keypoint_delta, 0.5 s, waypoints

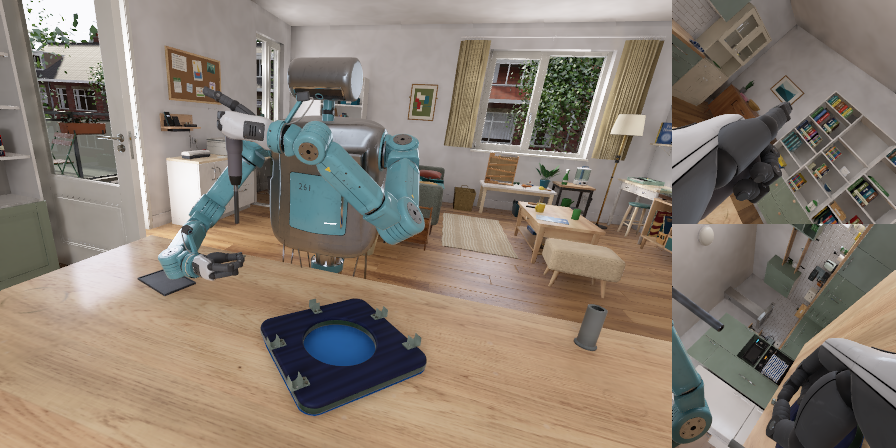R -196 341 735, 97 -18 19, 19 -1 -98, 0, tips 18 39 106, 19 51 108, 7 43 67. L -248 15 750, -67 -8 74, 74 4 67, 0, tips 64 -95 80, 22 -33 63, 5 -30 62. Base. Camera 497, 2 30 95, 100 -7 0

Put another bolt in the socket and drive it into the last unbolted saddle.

R494505485503482467497483457t500502499i500499499m500500500 L500499500500502500500502500t499500500i500498498m500496495 B500500500
